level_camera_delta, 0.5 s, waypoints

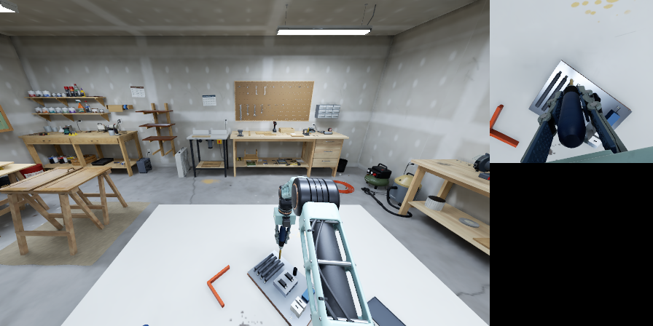R 190 680 635, 0 100 1, 100 0 0, 29. Base. Camera 851, 0 37 93, 100 0 0

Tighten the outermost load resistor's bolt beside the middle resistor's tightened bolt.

R494499520499499500486 B500500500
